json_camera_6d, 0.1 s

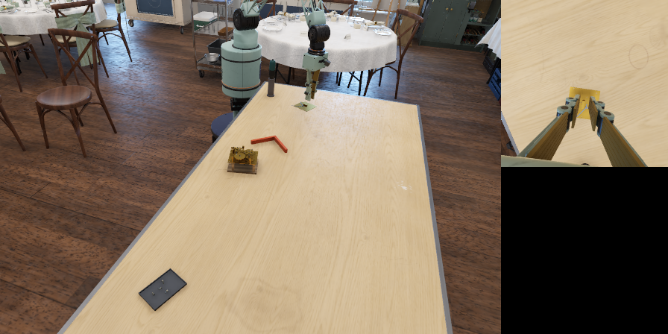R 339 -407 1896, -3 81 59, -70 40 -58, 24. Base. Camera 867, 2 -80 -59
{"arm": {"position": [0.339, -0.407, 1.896], "rotation": [0.710, 0.433, -0.555, -0.704, 0.405, -0.584], "gripper": 0.024}, "base": [0.000, 0.000, 0.000]}

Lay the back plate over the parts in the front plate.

{"arm": {"position": [0.329, -0.399, 1.915], "rotation": [0.710, 0.434, -0.555, -0.704, 0.405, -0.584], "gripper": 0.020}, "base": [0.000, 0.000, 0.000]}
